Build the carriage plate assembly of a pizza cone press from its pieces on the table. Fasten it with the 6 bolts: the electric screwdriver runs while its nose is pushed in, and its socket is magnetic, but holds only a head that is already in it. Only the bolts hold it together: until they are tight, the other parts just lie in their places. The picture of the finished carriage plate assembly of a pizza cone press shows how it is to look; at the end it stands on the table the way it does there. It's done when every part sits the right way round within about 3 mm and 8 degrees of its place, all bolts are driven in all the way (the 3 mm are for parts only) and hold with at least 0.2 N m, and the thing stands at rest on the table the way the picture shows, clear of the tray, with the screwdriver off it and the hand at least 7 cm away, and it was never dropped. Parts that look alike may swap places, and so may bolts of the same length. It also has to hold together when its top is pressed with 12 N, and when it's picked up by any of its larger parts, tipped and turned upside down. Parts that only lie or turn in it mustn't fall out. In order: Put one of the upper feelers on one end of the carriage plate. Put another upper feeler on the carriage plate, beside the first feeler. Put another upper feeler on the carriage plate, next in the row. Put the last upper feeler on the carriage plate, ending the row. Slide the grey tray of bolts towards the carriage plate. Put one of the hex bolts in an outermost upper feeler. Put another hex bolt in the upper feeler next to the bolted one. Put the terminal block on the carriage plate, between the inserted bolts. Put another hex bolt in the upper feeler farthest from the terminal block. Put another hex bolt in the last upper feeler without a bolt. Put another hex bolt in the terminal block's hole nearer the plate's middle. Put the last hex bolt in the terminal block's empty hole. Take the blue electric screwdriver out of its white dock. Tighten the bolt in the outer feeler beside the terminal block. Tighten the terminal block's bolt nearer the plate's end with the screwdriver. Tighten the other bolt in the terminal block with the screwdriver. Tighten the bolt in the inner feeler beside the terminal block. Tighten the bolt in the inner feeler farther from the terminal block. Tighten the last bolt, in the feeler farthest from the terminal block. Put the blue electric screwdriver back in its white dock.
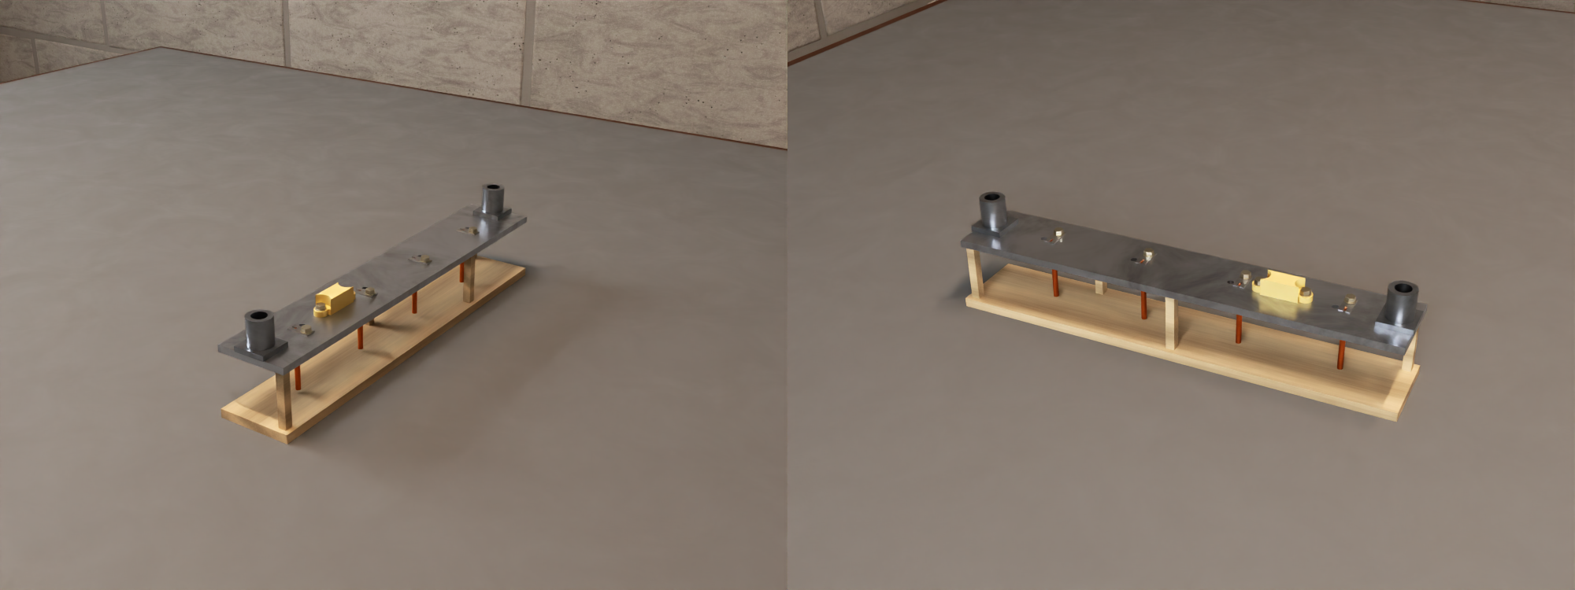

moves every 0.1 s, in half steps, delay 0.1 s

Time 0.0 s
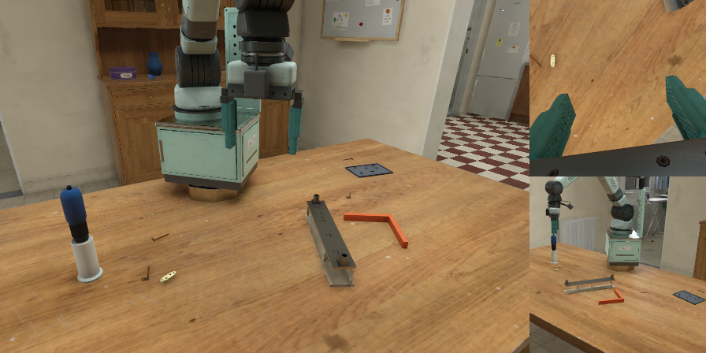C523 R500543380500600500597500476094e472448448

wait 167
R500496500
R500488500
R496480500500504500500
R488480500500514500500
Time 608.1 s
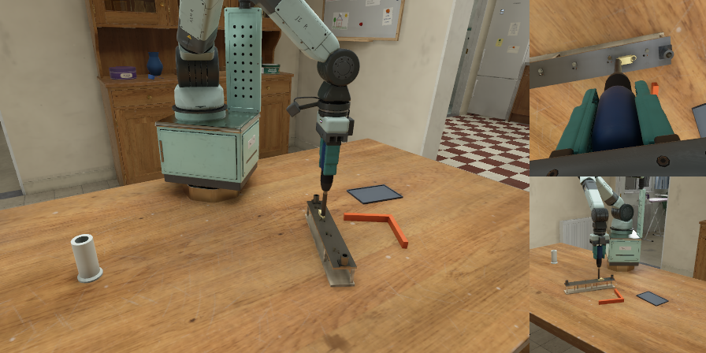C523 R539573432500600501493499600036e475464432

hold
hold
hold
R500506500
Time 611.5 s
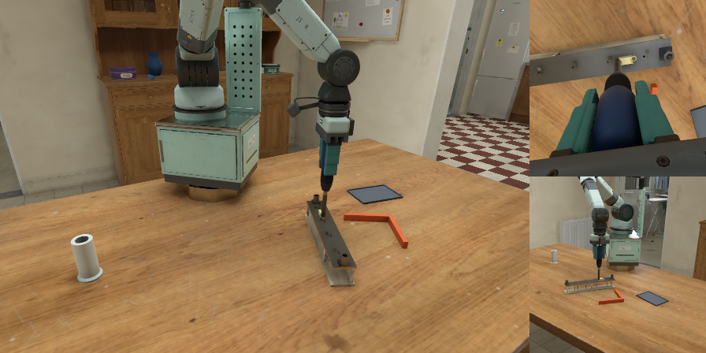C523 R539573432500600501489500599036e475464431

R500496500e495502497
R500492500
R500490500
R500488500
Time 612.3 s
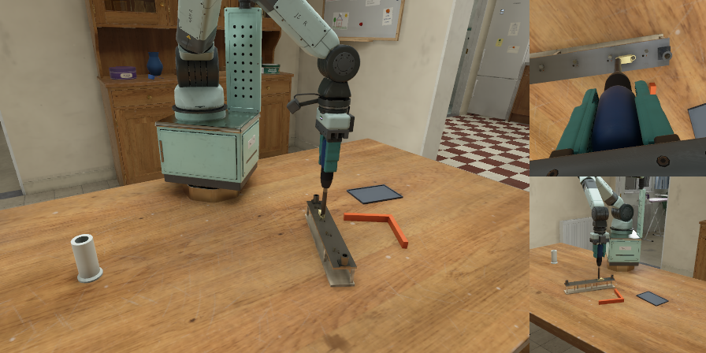C523 R539571432500600500489500599036e473463432

R501482489500504500500
R501488487498506499500
R499500490
R499508495500502500500
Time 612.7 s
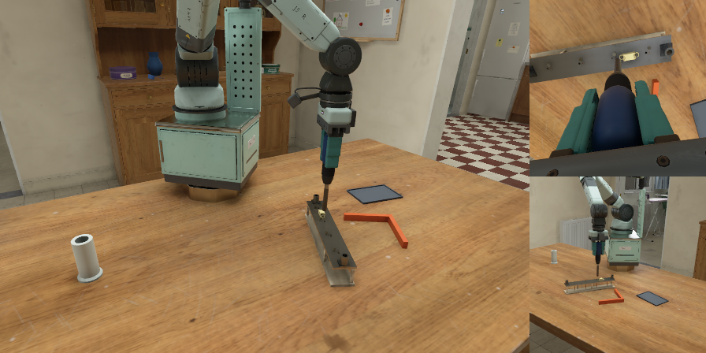C523 R539568430500600500493500600036e473462432

R499508497
R501504498
R500502500
hold
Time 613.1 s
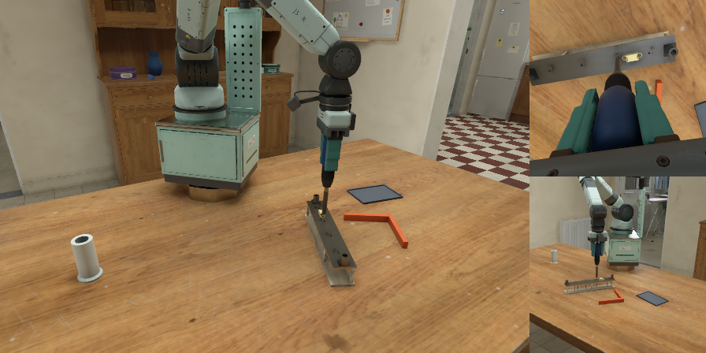C523 R539570429500600500493500600036e473463432

hold
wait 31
R498500499
R497506498
R494508499
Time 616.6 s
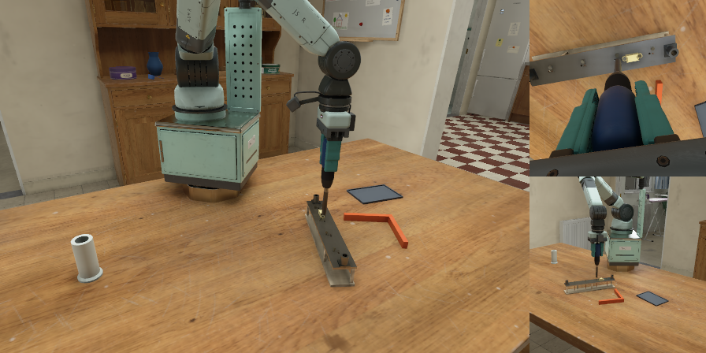C523 R539570429500600500493500600036e473463431

R496508500
R498504499
R500504500
R500502500
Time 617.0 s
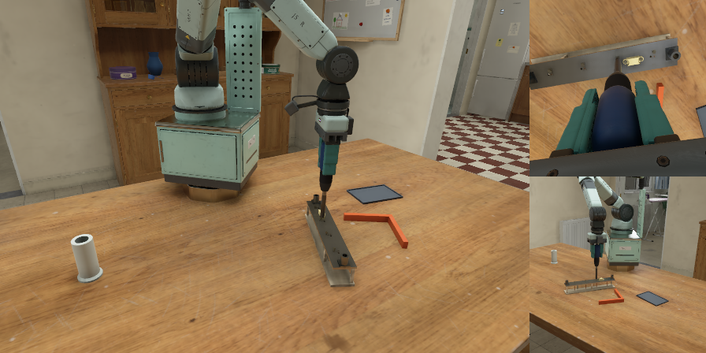C523 R538572429500600500493500600036e473464431

R500502500
hold
R497502501
hold
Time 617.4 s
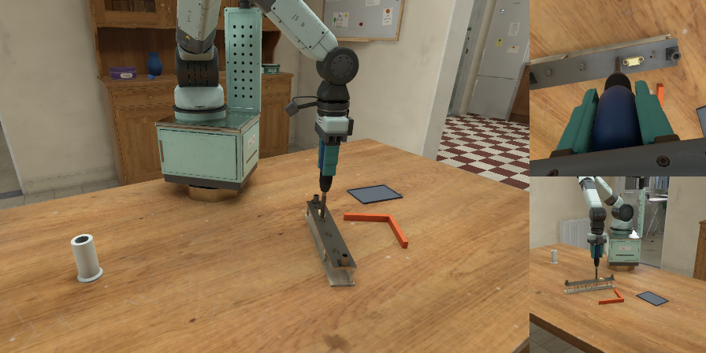C523 R538572429500600500493500600036e473464431

hold
R498502499
R496502500
hold
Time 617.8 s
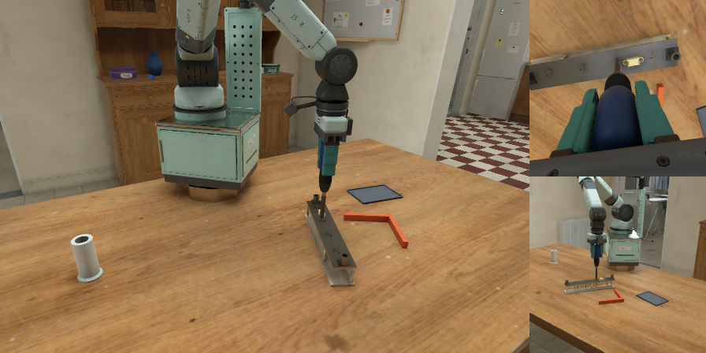C523 R537572429501600500493500600036e473463431

hold
R498502499
R496502500
hold
hold
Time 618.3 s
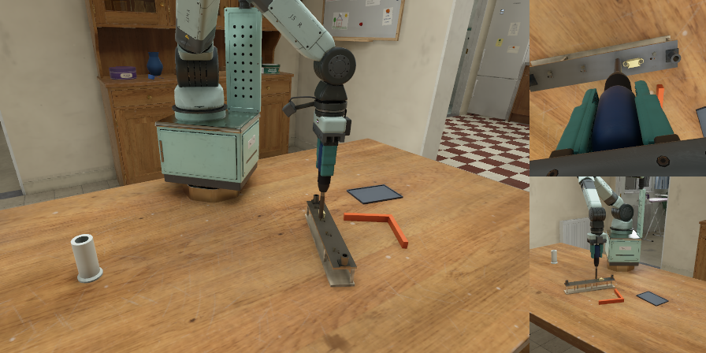C523 R537572429501600500493500600036e472463431

R501502498
R503502499
R502504501
R502506501
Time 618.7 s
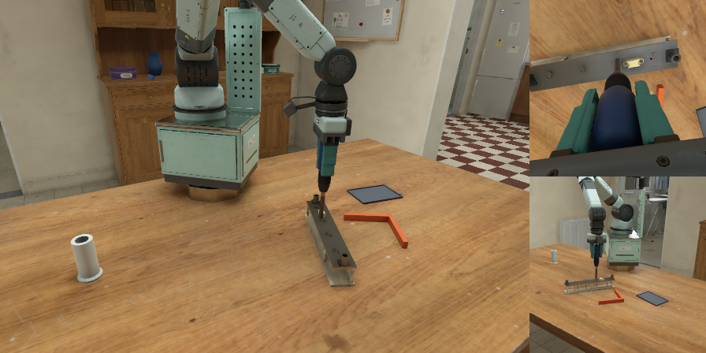C523 R537573429500600500493500600036e473464431

R500508500
R501508498
hold
R500504500
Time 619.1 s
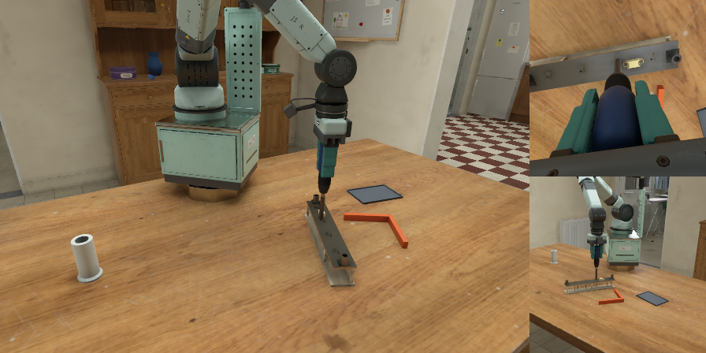C523 R537573429500600500493500600036e473464431

R500504500
hold
hold
R500506500
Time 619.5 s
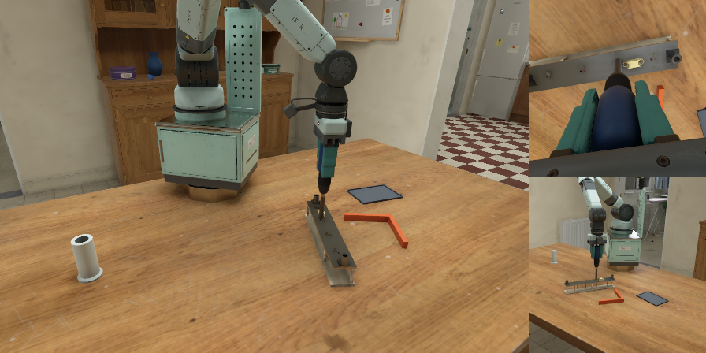C523 R537573429500600500493500600036e473464431

hold
hold
hold
hold
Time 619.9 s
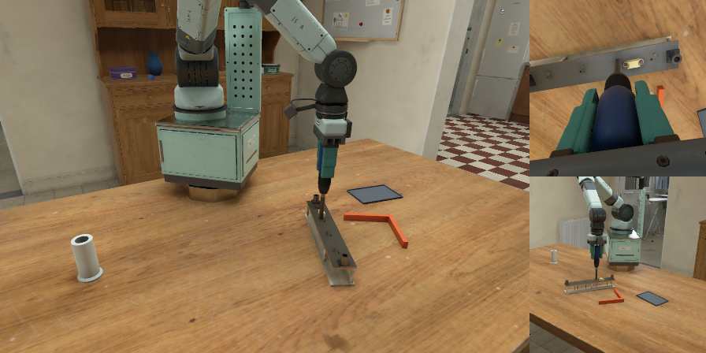C523 R537574429500600500493500600036e473464431

hold
hold
hold
hold
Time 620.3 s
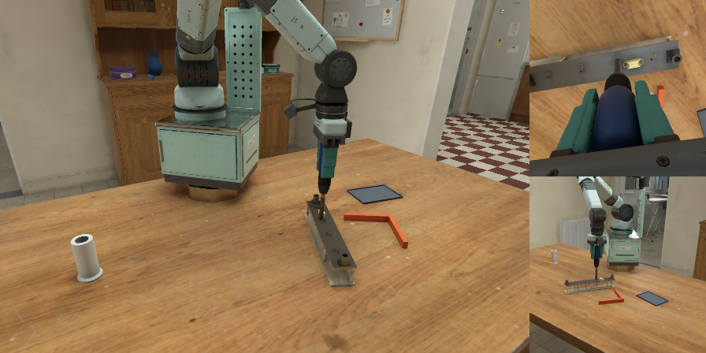C523 R537574429500600500493500600036e473464431

hold
hold
R500506500
hold
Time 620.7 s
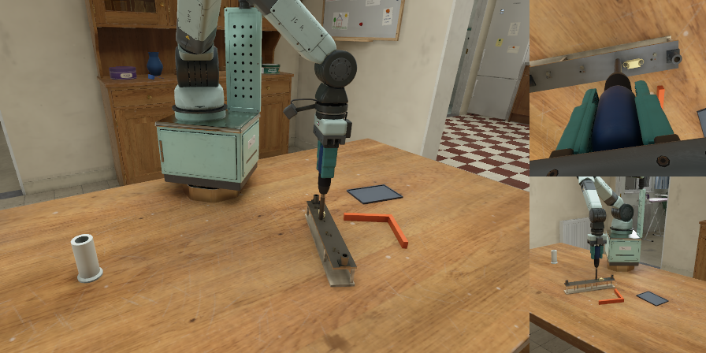C523 R537574429500600500493500600036e473464431

hold
hold
R500506500500502500500
hold
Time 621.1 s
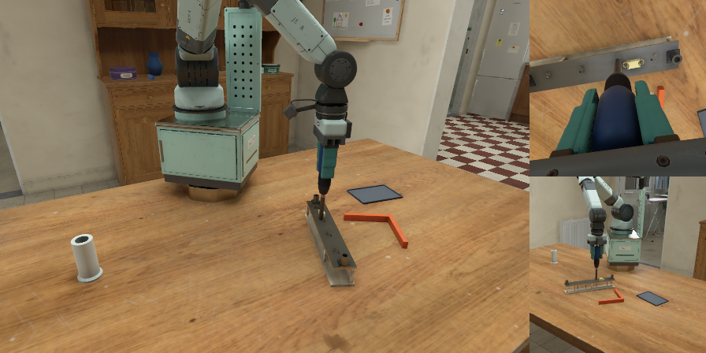C523 R537574429500600500493500600036e474464431

hold
hold
hold
hold
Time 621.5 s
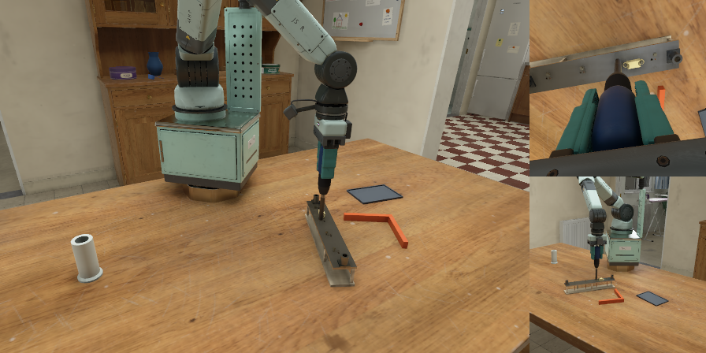C523 R537574429500600500494500600036e474464431

hold
hold
hold
R498506499
